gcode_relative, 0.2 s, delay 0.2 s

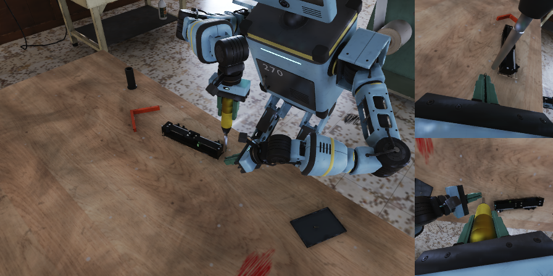R 518 40 285, 0 0 -100, 31 -95 0, 35. L 526 65 97, 17 -74 -65, -97 -23 1, 2. Base. Camera 1111 494 879, -54 -49 -68, -67 74 1

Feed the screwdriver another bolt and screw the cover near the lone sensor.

T1 G91 G1 X0.0 Y0.0 Z0.0 A0.0 B0.0 C0.0 S25.1
T2 G91 G1 X0.0 Y0.0 Z0.0 A0.0 B0.0 C0.0 S0.3
